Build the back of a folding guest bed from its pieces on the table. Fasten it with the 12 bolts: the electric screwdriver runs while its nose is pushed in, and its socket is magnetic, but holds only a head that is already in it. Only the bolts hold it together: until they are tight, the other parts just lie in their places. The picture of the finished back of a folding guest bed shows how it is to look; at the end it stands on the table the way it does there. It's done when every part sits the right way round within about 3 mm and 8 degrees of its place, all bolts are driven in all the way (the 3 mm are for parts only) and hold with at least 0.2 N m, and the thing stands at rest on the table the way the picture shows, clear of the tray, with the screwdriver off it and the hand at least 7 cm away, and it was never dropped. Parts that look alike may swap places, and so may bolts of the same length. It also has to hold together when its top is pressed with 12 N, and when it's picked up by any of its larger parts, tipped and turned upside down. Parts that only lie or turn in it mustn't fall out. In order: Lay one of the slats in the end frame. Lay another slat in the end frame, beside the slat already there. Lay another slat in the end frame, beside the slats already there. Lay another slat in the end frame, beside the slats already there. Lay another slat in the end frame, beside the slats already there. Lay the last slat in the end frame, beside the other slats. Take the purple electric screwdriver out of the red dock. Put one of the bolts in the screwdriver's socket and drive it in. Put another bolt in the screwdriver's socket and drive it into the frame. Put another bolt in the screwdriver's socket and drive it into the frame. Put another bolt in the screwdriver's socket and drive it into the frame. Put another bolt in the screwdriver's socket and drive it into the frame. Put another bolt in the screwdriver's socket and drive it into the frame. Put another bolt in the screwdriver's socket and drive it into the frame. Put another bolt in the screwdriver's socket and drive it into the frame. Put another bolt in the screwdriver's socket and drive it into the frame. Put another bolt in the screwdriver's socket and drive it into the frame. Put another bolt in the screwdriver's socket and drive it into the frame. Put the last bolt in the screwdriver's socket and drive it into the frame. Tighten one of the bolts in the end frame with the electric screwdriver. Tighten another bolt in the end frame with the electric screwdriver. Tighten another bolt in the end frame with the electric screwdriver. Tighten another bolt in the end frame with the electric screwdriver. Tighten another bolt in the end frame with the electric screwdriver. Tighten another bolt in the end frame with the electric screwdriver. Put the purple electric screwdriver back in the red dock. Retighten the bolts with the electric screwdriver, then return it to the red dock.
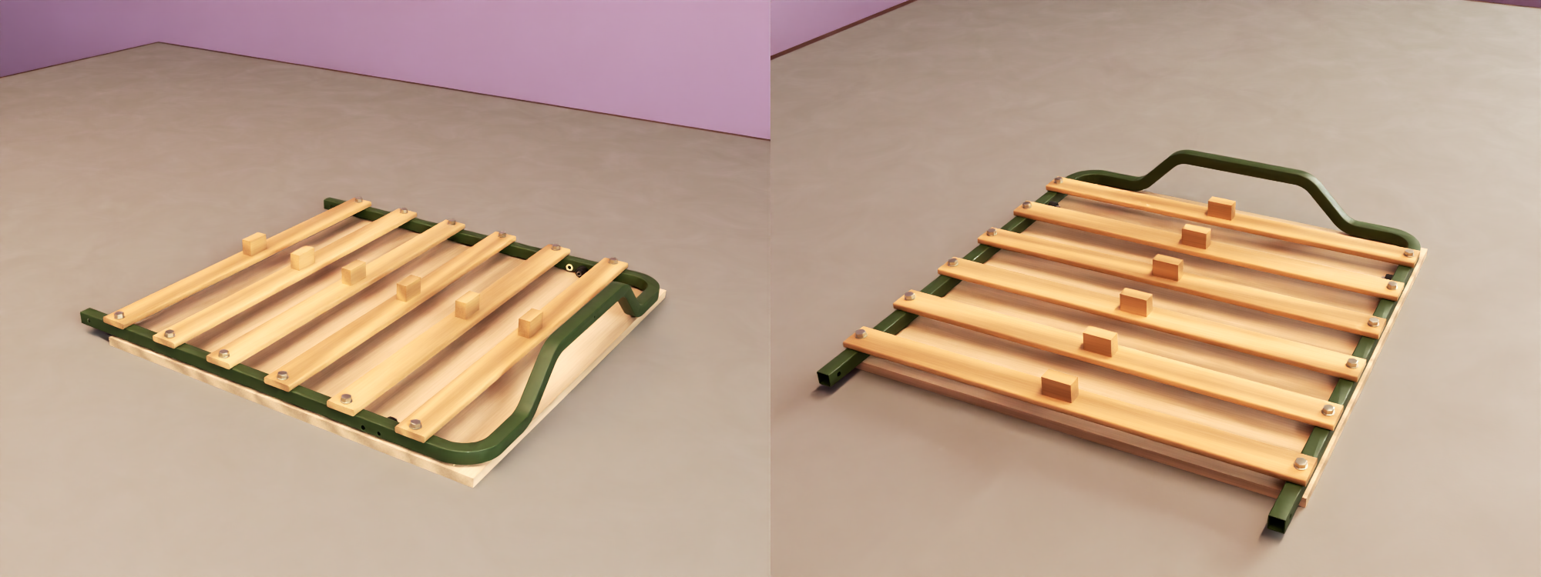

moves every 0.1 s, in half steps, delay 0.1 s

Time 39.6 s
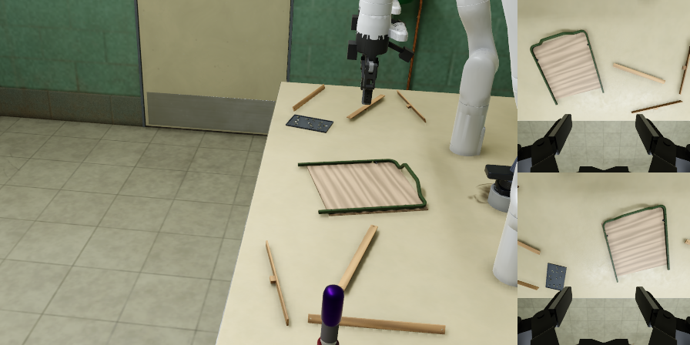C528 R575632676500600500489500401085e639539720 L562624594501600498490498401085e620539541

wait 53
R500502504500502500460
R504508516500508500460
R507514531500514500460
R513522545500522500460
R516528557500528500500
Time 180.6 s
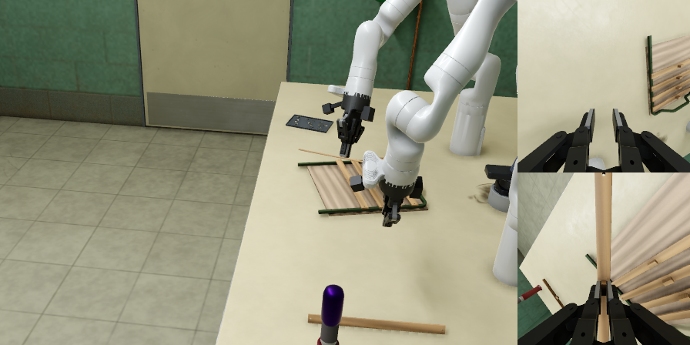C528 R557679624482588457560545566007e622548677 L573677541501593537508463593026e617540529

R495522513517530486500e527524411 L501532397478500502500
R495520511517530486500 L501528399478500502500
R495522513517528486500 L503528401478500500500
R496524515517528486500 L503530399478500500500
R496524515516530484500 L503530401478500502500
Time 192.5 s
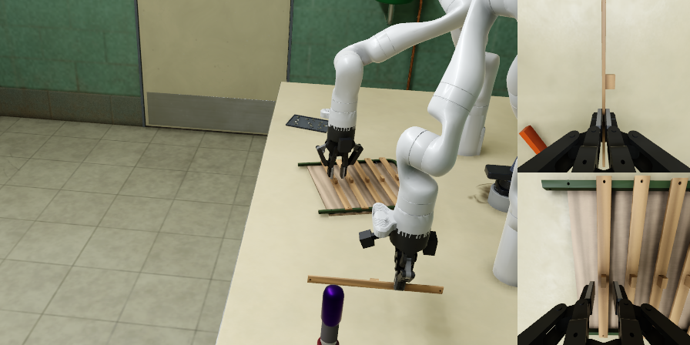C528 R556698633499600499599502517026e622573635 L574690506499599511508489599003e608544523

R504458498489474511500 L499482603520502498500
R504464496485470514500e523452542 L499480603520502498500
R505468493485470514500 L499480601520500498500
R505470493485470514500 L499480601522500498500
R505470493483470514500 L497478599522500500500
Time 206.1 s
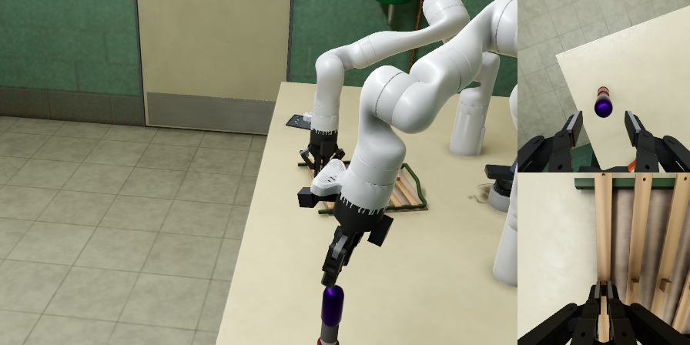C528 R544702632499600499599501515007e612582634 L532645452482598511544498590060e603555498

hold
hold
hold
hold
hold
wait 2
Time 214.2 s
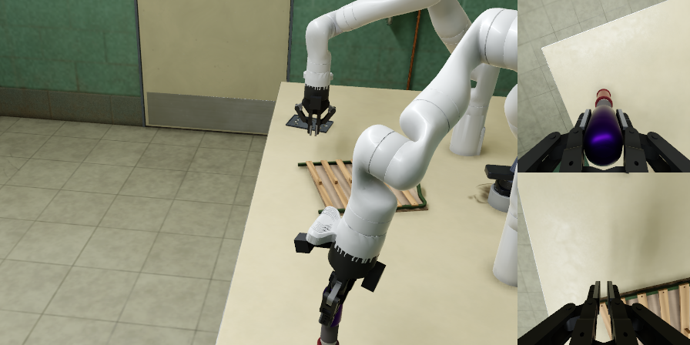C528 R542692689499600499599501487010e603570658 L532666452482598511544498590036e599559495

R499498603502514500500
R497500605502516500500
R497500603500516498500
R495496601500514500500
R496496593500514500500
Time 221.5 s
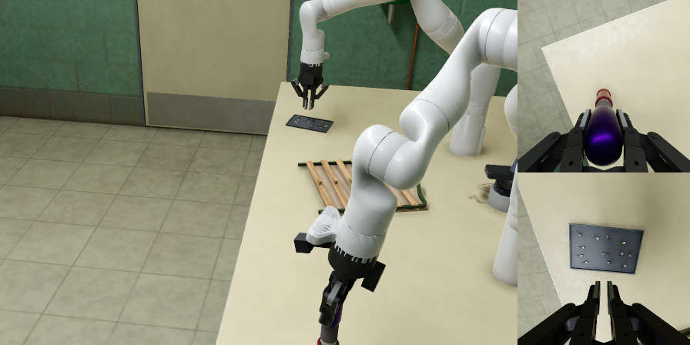C528 R541691736499600500597501475010e588572685 L532666452482598511544498590036e599559495

R512510519500466500500
R512508521500464500500
R512506519500462500500
R512506519500462500500
R512508519500462500500
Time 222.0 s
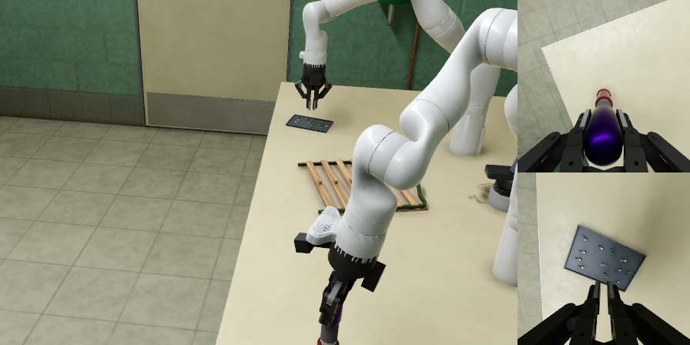C528 R544693741500600500600501508010e588571691 L532666452482598511544498590036e599559495

R514510521500464500500
R512508521500464500500
R512508521500462500500
R512508519500462500500
R510516517500470500500
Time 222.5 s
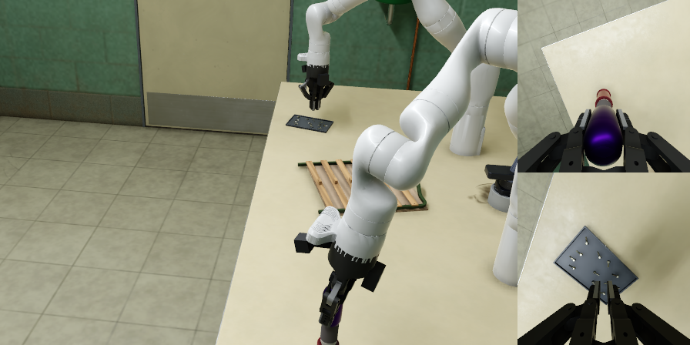C528 R547696746500600499592500539010e590568699 L532666452482598511544498590036e599559495

R505526512500478502500
R505534508500486500500
R502534504
R500524500
Re495506492
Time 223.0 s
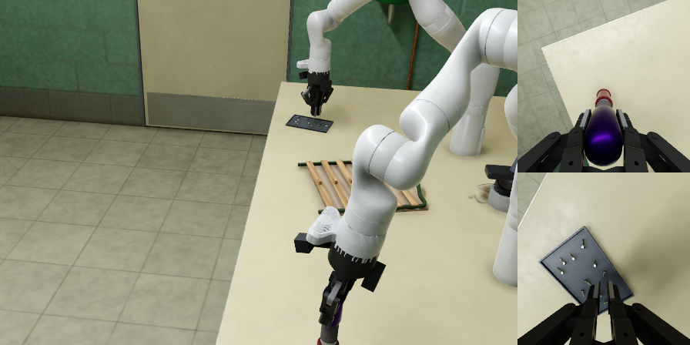C528 R548703749500600499583500555010e588570704 L532666452482598511544498590036e599559495

hold
hold
hold
R500500500
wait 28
R500508500
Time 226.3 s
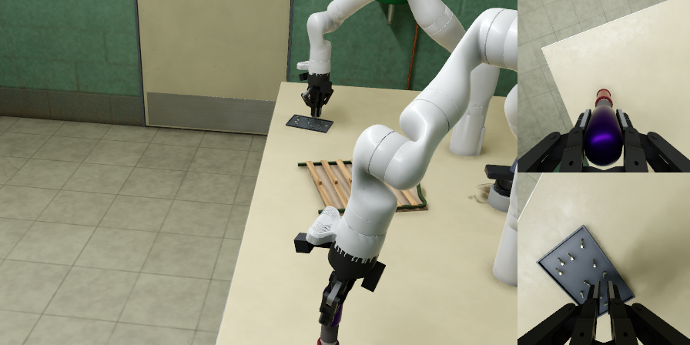C528 R548704749500600499583500555010e587571703 L532666452482598511544498590036e599559495

R500518500
R500520500
R500514498
R498510498
R500512500
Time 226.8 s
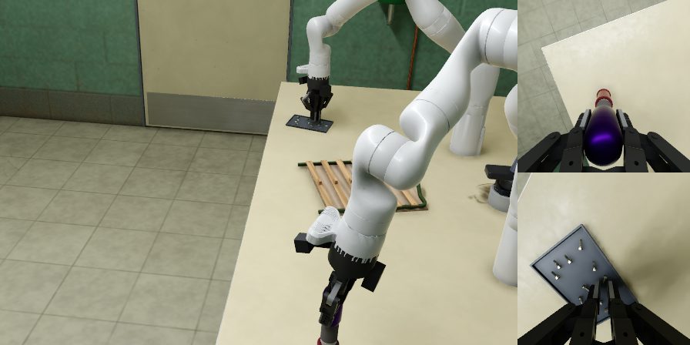C528 R548707749500600499583500555010e586573704 L532666452482598511544498590036e599559495

R500510502
R502508502
R502506500
hold
R502506500500500500495
R502506500500500500495
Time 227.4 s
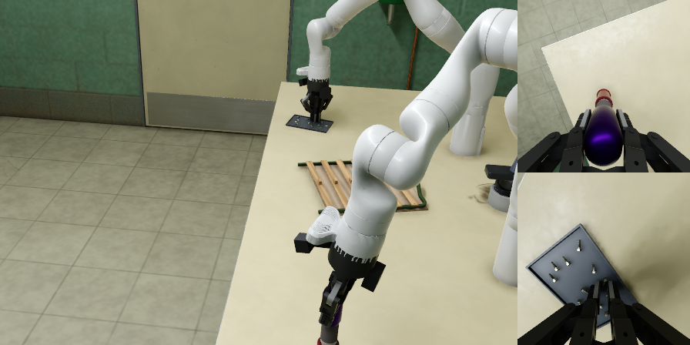C528 R548709749500600499583501555010e585574704 L532666452482598511544498590036e599559495

R502506500500500500495
R502506500500500500494
R502500498
hold
R500506498
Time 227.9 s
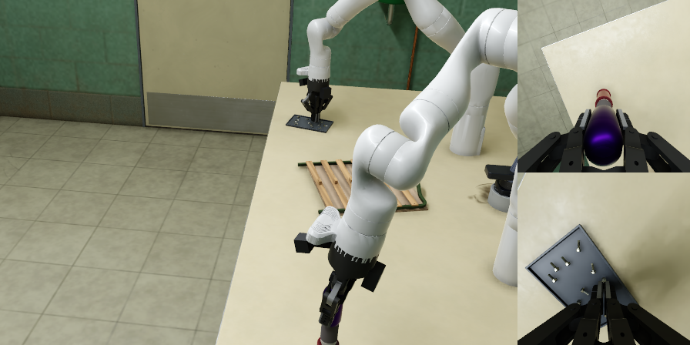C528 R548709750499600500583501555002e585574704 L532666452482598511544498590036e599559495

R500506500
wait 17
R500496498 L500492500
R502482498500498500500 L502476500
R502462496498496500500 L500448502
R501448494498492502500 L498422502
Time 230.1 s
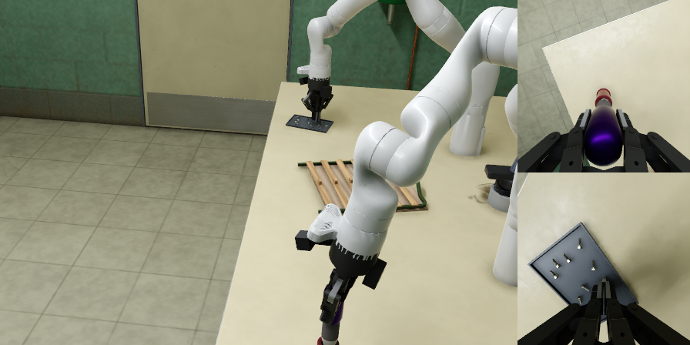C528 R549706749500600499583501556002e586573704 L533664452482598511543498590036e600558496

R505456487494484505500 L496412504
R508470481491476507500 L498410500
R512484479489470509500 L496408500
R510488477489466509500 L498410504
R511492475489466509500 L502420520
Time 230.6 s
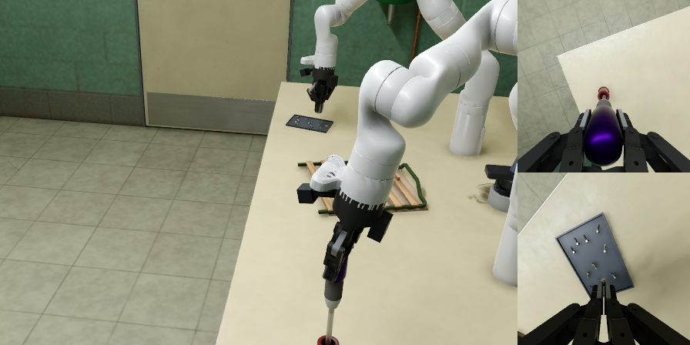C528 R550698745495600492569510571002e594564707 L532640453482598511544498590036e603554499

R511492473487466509500 L509440543502498500500
R513494472487466511500 L512466569504494500500
R513494474487466511500e519488530 L514484591504492498500
R513494474487466509500 L515496603506492497500
R511492473487466509500 L518502607506494497500
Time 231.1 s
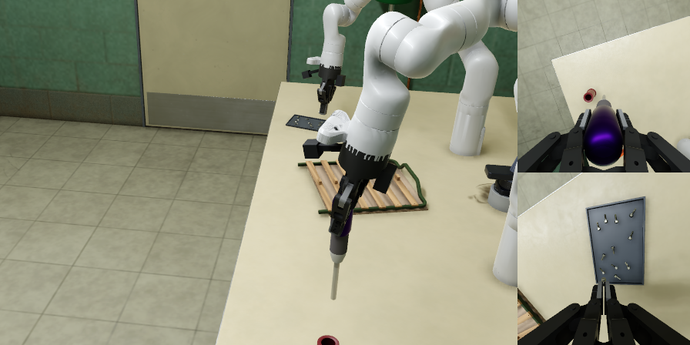C528 R553696737490597479542523588002e601559716 L534630470482598512539496592036e609548508

R511494471487466509500 L522500606506494497500
R511494473487466509500 L522498610506492497500
R511494475489466509500 L522494608504492498500
R511494475489466511500 L520494607506492497500
R513496472487466511500 L518496607506492497500
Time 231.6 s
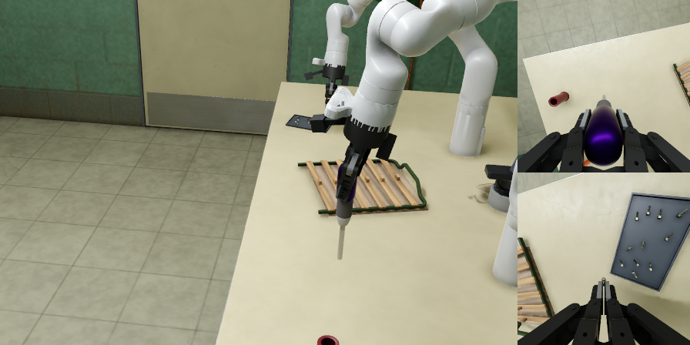C528 R556694729490593465509535593002e604558724 L540630498483597515533491594036e621540523

R511496473487468511500 L515500603506492497500
R511494473487468513500 L515500605506494497500
R511492473488468515500 L517500605506494497500
R511494475490468517500 L517498605506492497500
R511494473490470519500 L517496603504492500500
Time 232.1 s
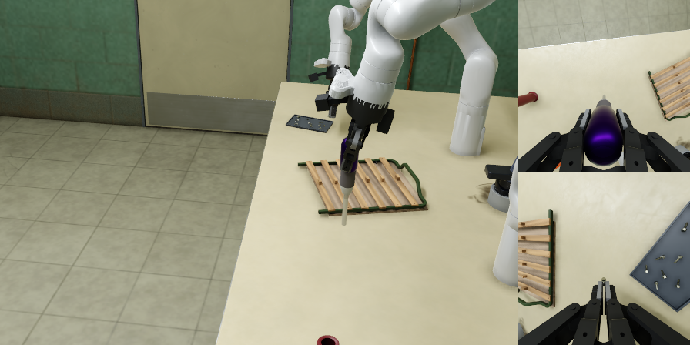C528 R559692722491588453476544587002e607558732 L545630527484597519525485596036e630536532

R513494472488472519500 L517496605506494499500
R511492475488472521500 L518498607506494497500
R511494473490472523500 L518500607506492497500
R511494473491474525500 L515502605506492497500
R511492475489474525500 L517500601506492499500
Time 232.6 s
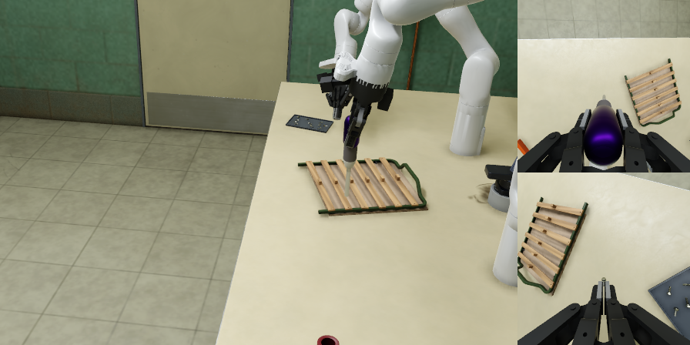C528 R561691714488581443445543572002e611559740 L549631555484596522518481596036e637535537

R513494474489474525500 L517500603506492497500
R511494475489474525500 L520498607506494497500
R513494474489474525500 L520498607506494497500
R513492474489474525500 L518498607506492499500
R513494474488474523500 L516498607506492499500
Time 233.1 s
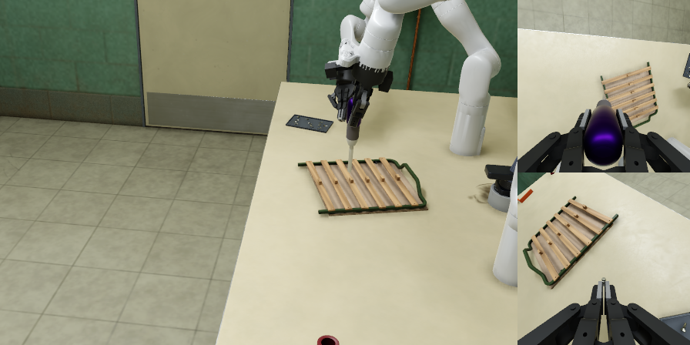C528 R565688706486572432421533551002e615561749 L554631583484595526510476596036e638535539

R511494473488474523500 L516500607506492497500
R511494473489474525500e501518528 L518498609506492497500
R513494472491474525500 L520500607504494500500
R513494472491476525500 L520500607506494499500
R512494477490476523500 L518498607506492499500
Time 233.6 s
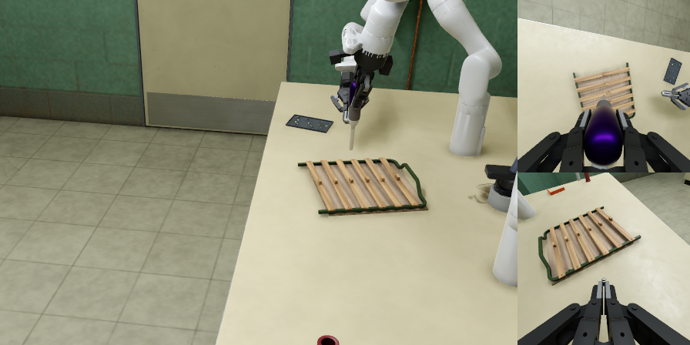C528 R568686699488562422405516527002e615566757 L558631612484594529503472596036e632536544

R512494479490478521500 L518498607506492497500
R506496485492482517500 L518500607506492497500
R505498489495488511500 L519504603506492497500
R503498494497492506500 L519502605506494499500
L517500605506492499500
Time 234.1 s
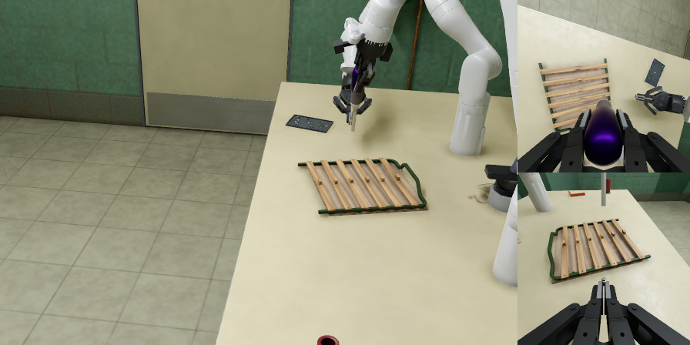C528 R570685694492555417401502511002e615571764 L563632641484593532495467594036e624539555

L515500605506492499500
L513502603506492499500
L512506593506494499500
L510514577506496497500
L506520554
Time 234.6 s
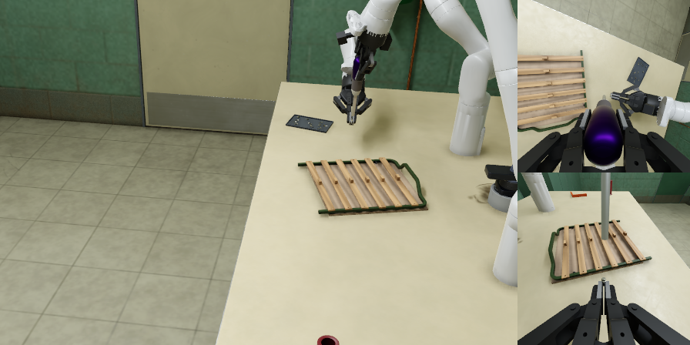C528 R570685694492554416401501510002e615571764 L567633665483592534489464593036e617545572

L503524530502498500500
L501518512
hold
L500498498
hold
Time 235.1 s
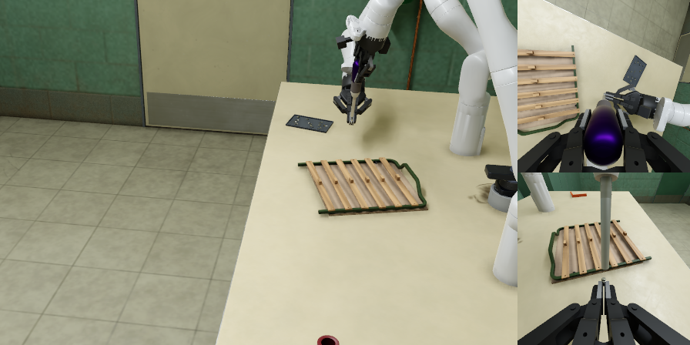C528 R570685694492554416401501510002e615571764 L568638674483592535487462592036e615548578

hold
hold
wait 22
L500502504
L503506510498500500500
L505508513494500503500
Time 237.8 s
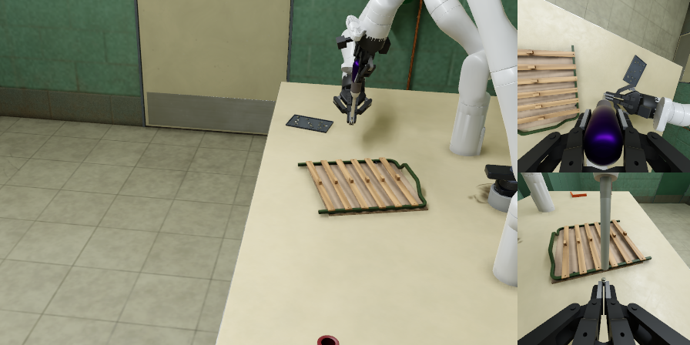C528 R570685694492554416401501510002e615571764 L568639674483592535487462592036e616548578

L505508513494500503500
R500498500 L503506512
L500508504498500500500
L502504502
L502500502
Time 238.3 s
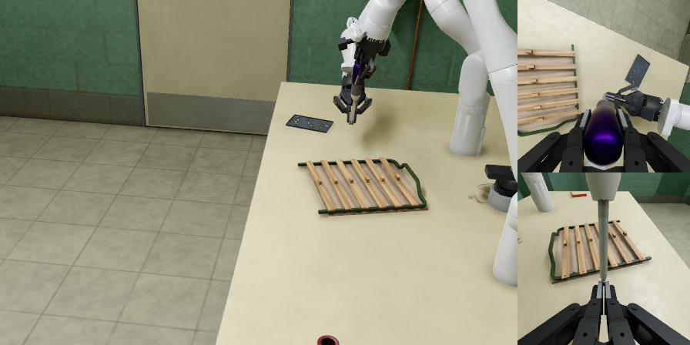C528 R570684694492554416401501510002e615571764 L569641676482593532487466593036e615550582

L500500502
L500502502
L500502502
L500502502
R500498498500500500500
L498502500
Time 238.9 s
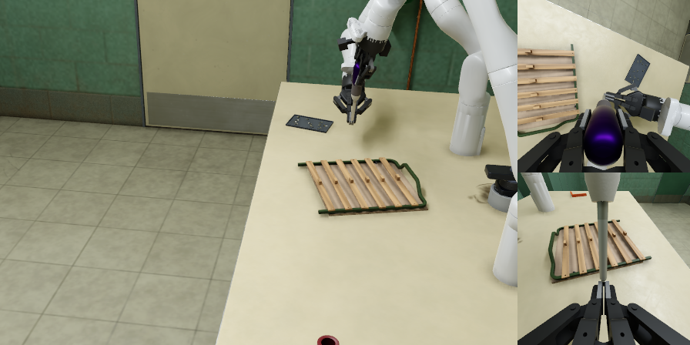C528 R570685694492555417401501510002e615571764 L569642677481593532488466593036e615551583

L498500498
hold
L500500498
L502500496
L504500496
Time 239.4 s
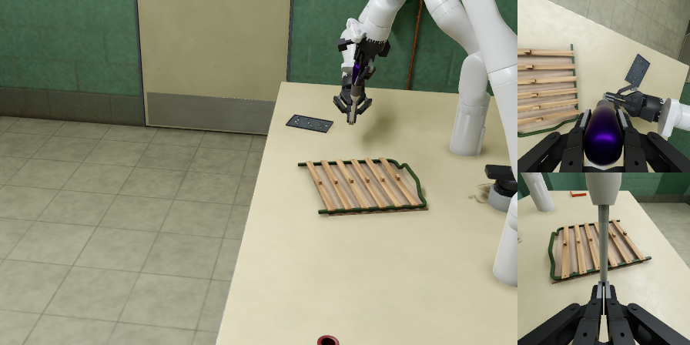C528 R570685694492555417401501510002e615571764 L569642677482593532488465593036e615551583

L504500498
R500500502 L504498502
hold
L502498504
L498498502
